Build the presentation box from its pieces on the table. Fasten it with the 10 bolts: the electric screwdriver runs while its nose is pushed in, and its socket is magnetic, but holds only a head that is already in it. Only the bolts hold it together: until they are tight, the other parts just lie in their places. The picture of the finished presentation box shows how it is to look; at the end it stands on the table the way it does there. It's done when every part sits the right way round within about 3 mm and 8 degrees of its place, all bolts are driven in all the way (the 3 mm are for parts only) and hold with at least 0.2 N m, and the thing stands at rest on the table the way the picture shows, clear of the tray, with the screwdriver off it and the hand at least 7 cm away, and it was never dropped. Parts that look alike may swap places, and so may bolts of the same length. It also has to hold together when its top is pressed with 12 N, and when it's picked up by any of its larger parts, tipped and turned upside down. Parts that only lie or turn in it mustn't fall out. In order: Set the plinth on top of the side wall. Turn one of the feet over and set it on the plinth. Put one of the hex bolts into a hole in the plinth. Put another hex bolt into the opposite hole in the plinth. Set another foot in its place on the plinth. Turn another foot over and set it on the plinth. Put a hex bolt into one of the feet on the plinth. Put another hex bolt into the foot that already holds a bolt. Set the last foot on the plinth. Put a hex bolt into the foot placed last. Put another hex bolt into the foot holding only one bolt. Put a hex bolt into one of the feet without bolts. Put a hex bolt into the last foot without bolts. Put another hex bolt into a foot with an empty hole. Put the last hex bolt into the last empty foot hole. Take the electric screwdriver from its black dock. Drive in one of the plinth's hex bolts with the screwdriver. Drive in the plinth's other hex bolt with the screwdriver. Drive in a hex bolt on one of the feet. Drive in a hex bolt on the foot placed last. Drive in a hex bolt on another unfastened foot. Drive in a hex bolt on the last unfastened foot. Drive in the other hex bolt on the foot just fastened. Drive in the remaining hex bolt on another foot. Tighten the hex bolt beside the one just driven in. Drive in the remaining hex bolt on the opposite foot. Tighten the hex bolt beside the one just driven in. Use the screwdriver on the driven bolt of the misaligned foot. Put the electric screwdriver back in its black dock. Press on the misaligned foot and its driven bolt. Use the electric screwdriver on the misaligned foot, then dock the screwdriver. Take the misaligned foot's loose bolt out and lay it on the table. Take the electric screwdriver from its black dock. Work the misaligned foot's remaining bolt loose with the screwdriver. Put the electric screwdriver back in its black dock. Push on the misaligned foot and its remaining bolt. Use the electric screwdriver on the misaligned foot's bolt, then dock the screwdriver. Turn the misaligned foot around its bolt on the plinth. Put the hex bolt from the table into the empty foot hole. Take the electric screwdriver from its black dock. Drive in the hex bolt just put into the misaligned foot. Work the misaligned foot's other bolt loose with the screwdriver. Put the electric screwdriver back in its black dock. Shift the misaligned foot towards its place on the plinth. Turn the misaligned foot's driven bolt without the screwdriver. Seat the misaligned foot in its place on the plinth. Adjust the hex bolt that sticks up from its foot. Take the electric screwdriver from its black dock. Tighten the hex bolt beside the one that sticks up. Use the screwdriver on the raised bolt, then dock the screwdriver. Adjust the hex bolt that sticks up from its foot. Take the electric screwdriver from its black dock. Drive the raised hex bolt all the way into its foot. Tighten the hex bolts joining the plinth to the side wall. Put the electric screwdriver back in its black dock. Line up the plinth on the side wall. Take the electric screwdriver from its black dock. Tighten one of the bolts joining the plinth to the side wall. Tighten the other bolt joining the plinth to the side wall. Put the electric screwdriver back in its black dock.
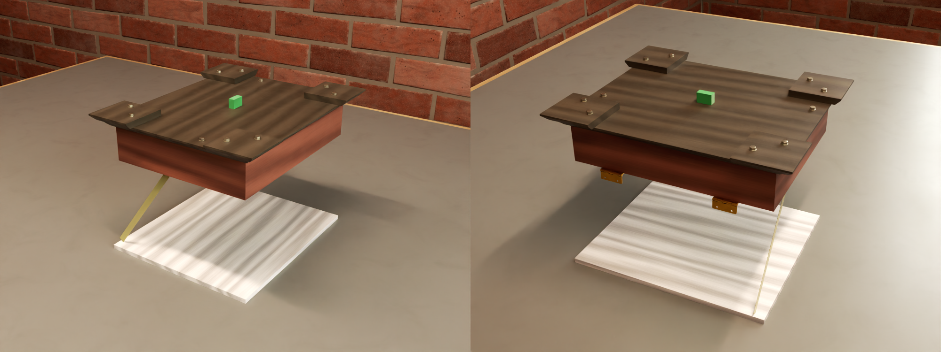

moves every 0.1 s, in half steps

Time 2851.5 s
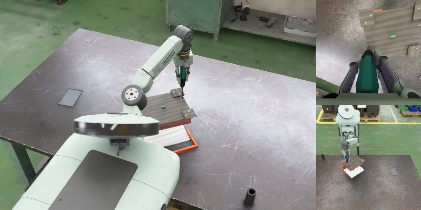C544 R525777590502600499402502480027e471753528

R498504500
R500502500
hold
R502502498
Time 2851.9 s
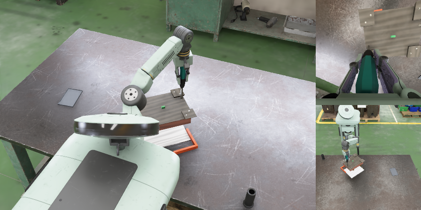C544 R525777590502600499402502480027e470754528

R500504500500500500500
hold
hold
hold
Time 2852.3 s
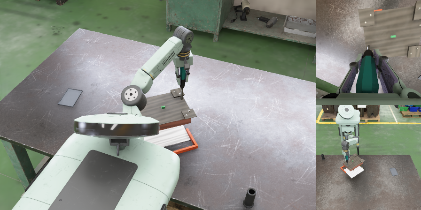C544 R525778590502600499402501480027e470754528

R500500500
hold
hold
R500502500
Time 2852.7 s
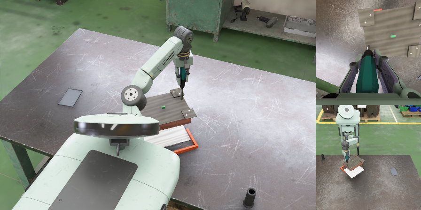C544 R525778590502600500402502480027e470754528

R500500500
hold
hold
hold
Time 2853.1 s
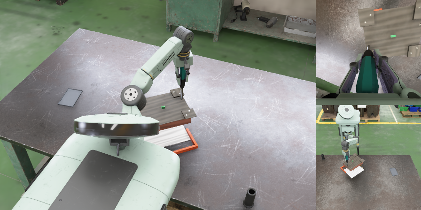C544 R525778590502600500402502480027e470754528

hold
hold
hold
hold
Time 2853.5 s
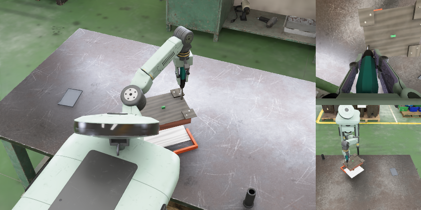C544 R525778590502600499402502480026e470754528

hold
hold
hold
hold
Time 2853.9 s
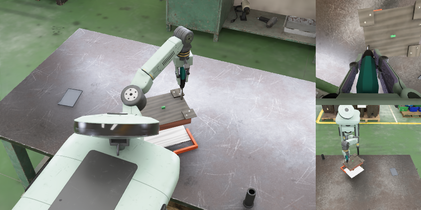C544 R525778590502600499402502480027e470754528

hold
hold
hold
hold
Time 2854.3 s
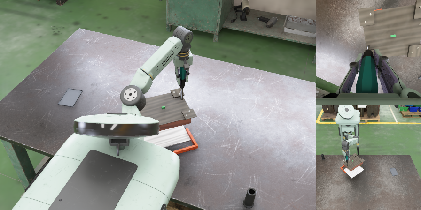C544 R525778590502600499402502480027e470754528

hold
hold
hold
R500504500
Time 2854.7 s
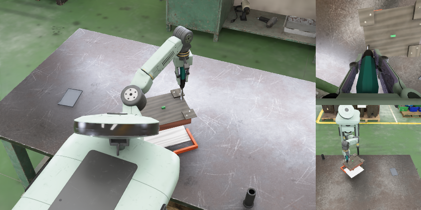C544 R525778590502600499402502480026e470754528

R502502500500494500500
R500502500500482500500
R500502500498472500500
R500502500500470500500
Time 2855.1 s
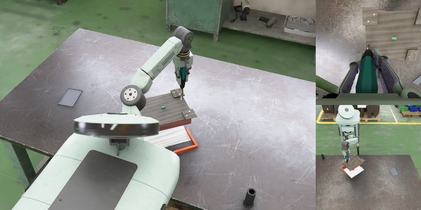C544 R525778590502600499406501467026e470754528

R500502500500470500500
R500502502502472500500
R500502500498472498500
R500504500498470498500
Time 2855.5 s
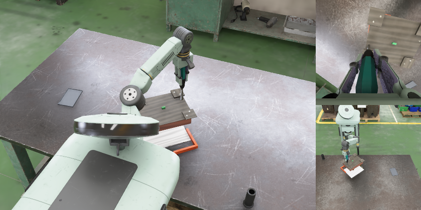C544 R525778590502600500414502448027e469754528

R500502500498470500500
R502504502500470500500
R500502502502470500500
R498502502502472498500
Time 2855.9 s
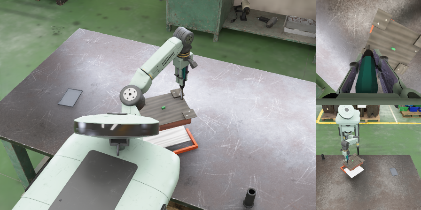C544 R525778590502600500427502432026e469753528

R500502502500470498500
R502502500500470500500
R502500502500470500500
R500500502500470498500
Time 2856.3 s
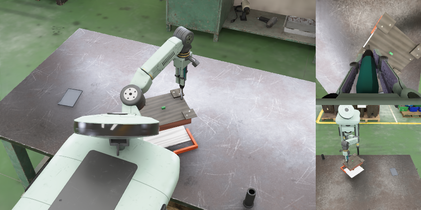C544 R525778590501600500443500418026e469753528

R500504502502470498500
R500502500502472498500
R500500502502472500500
R501502504502470500500
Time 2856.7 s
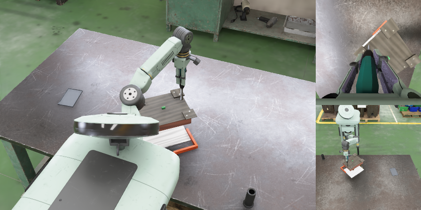C544 R525778590502600499458500409027e469753528

R500502502504478501500
hold
R500502502502496500500
hold
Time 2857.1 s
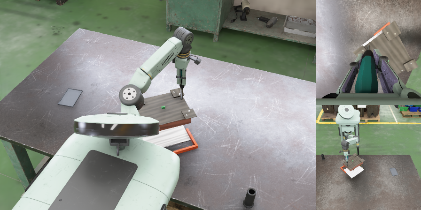C544 R525778590502600501468502405026e468752528

hold
hold
hold
hold
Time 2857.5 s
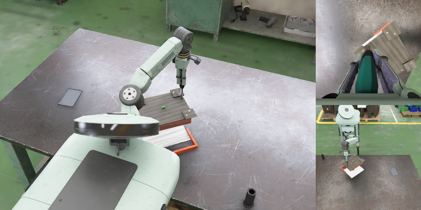C544 R525778590502600501468502405026e468752528

hold
hold
hold
hold
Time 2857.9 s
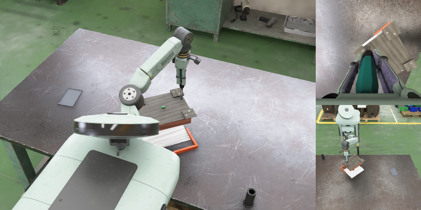C544 R525778590502600501468502405027e468752528

hold
hold
hold
hold
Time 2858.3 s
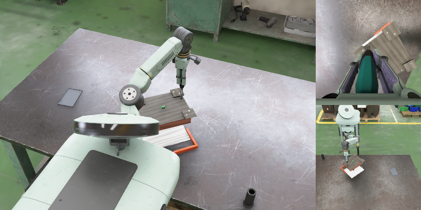C544 R525778590502600501468501405027e468752528

hold
hold
hold
hold
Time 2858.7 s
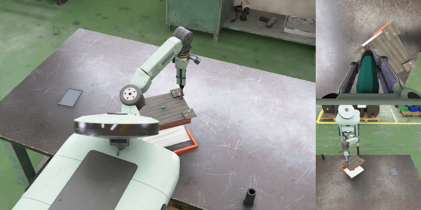C544 R525778590502600500468501405027e469752528

hold
hold
hold
hold
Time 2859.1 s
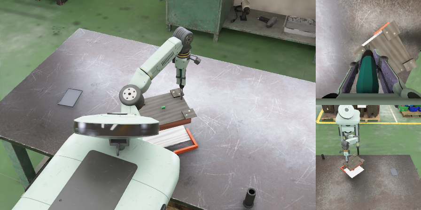C544 R525778590502600501468501405026e468752528

hold
hold
hold
hold
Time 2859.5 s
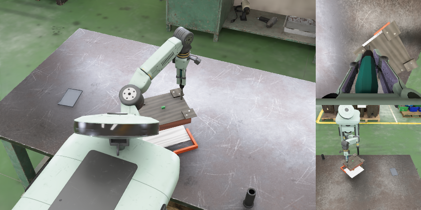C544 R525778590502600501468502405026e468752528

hold
hold
hold
hold
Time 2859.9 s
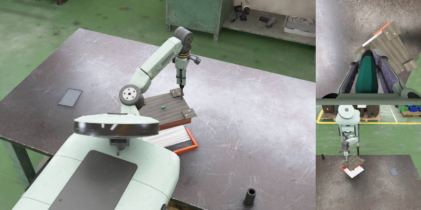C544 R525778590502600501468502405027e468752528

hold
hold
hold
R500502500500498500500
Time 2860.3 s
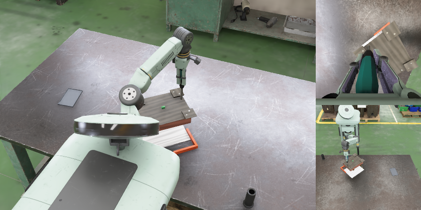C544 R525778590502600501468502405027e468752528

R500502500500486500500
R500504502500476500500
R500504502500472500500
R500502500498472500500
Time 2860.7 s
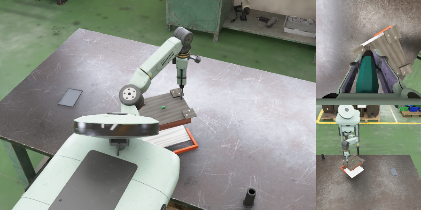C544 R525778590502600501481501402027e468752528

R500502500500470502500
R500502500500470502500
R500502500500470500500
R500504502502470502500
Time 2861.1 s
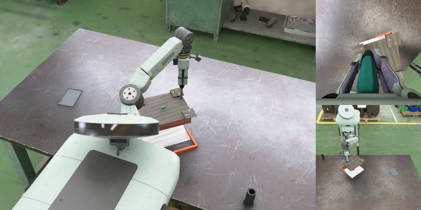C544 R525778590501600501505501400026e468752527

R498504502500470500500
R502504502500470500500
R502502500500470498500
R500502500500470500500
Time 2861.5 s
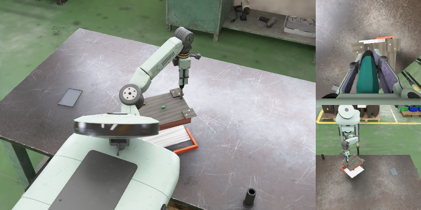C544 R525778590501600501526501403026e468751527

R500502500500470500500
R500502500500472500500
R500504500500470500500
R502502502500470500500
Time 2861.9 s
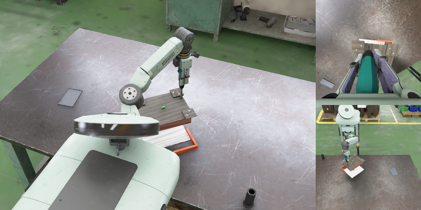C544 R525778590500600502545502411026e468751527

R502502500500470500500
R500502500500472498500
R500502500500470498500
R500504500498474498500
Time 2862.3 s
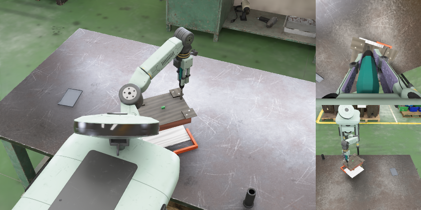C544 R525778590501600502563502422027e468750527

R500504500498486500500
R500504500
R500502500
R502502500500500500500
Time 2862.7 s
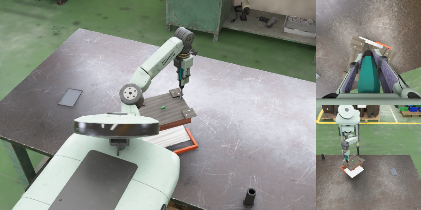C544 R525778590500600501566501425026e468750527

hold
hold
hold
R500506502
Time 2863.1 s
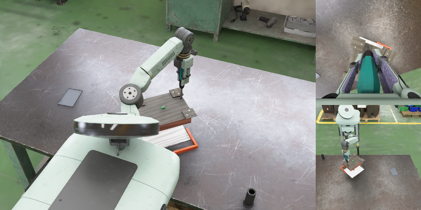C544 R525778590500600502566502425027e468750527

R500502500
hold
hold
hold
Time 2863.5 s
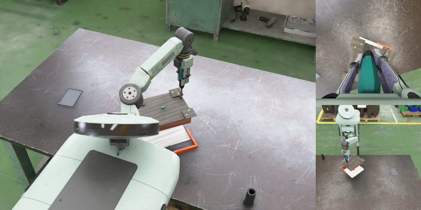C544 R525778590500600502566502425026e468750527

hold
hold
R500504500
R500502500
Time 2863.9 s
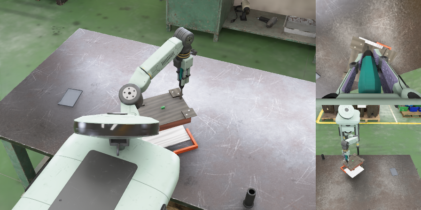C544 R525778590500600503566502425026e468750527

hold
hold
hold
hold
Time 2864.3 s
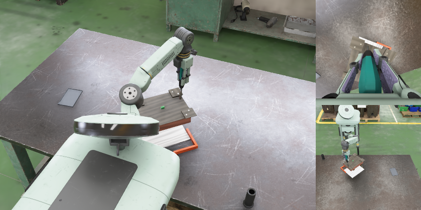C544 R525778590500600502566501425026e468750527

hold
hold
R502504500
R502502500
